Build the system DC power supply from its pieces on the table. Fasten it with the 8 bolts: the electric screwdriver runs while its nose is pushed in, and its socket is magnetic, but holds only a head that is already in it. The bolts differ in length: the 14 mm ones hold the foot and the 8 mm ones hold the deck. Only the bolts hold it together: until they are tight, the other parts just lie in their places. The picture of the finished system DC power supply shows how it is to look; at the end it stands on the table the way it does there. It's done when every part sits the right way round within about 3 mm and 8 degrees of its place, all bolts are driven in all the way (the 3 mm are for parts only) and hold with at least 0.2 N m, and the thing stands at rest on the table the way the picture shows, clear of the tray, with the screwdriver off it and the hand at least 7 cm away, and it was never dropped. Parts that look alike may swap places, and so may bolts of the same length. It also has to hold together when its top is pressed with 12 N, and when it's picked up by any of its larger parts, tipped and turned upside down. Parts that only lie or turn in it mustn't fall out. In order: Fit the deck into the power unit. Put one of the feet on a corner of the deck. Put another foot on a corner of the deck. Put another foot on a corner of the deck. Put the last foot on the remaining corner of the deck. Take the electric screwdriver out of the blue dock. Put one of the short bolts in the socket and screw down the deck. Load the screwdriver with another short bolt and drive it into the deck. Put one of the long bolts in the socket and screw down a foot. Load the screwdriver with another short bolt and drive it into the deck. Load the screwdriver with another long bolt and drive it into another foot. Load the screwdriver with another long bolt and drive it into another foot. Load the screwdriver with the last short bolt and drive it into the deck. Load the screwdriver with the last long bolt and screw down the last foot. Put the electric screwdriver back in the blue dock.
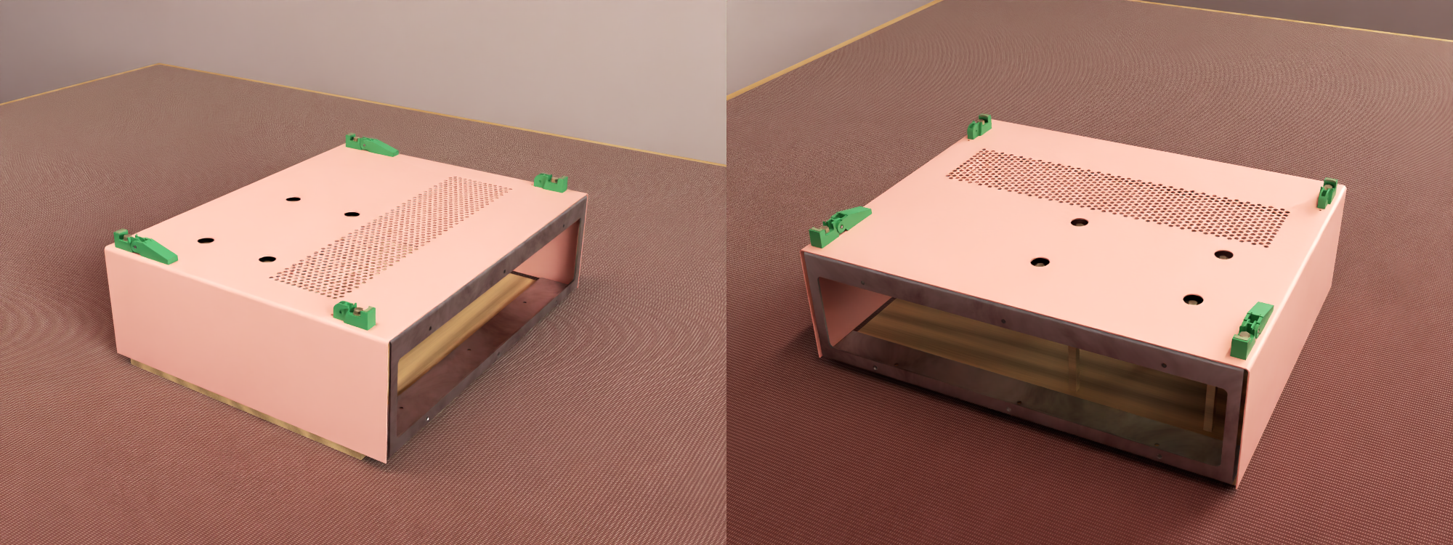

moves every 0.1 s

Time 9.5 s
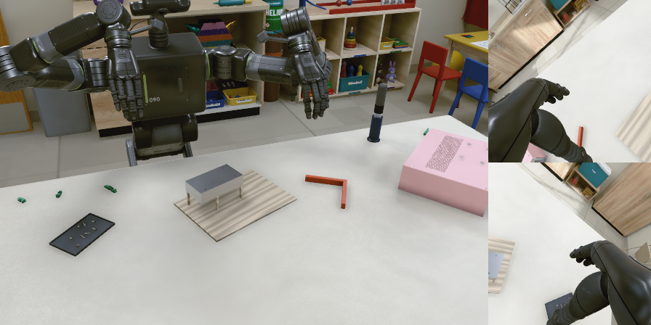C531 R430613506500600501532501405096t515488623i521606624m504606625r487607622l472604602e350596519 L539622521500600500467500594096t515512623i521394624m504394625r487393622l472396602e558626595

R499499501 L499499501
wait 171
R499500501
hold
R499500500e498497501 L499500500e500497503
hold
Re497494502 L499499501e499494507
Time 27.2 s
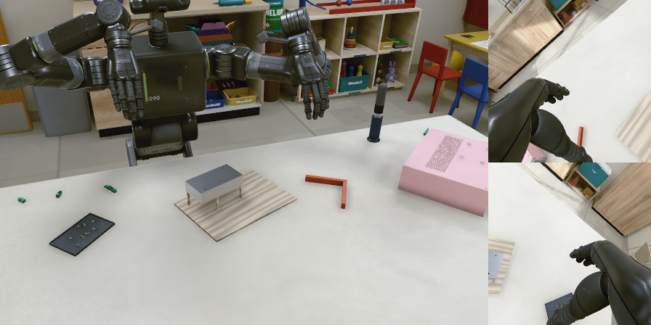C531 R430613506501600501532501405096t515488623i521606624m504606625r487607622l472604602e349595520 L539622520500600500467500594096t515512623i521394624m504394625r487393622l472396602e558625596

Re497494502 Le499493508
R499499501e496490504 Le499490510
Re496492503 Le500492509
Re496490504 Le499490510
Re496489504 Le499489511
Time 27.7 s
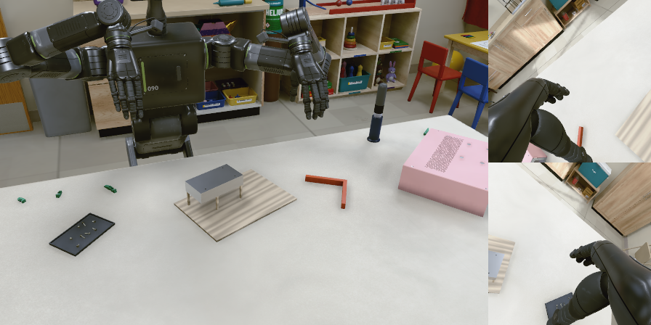C531 R430614506500600501532501405096t515488623i521606624m504606625r487607622l472604602e347590521 L539622521500600500467500594096t515512623i521394624m504394625r487393622l472396602e558621601

Re495488504 Le499487512
Re496488504 Le499487512
Re496487504 Le499486512
Re496487504 Le499486511
Re496487504 Le499485511
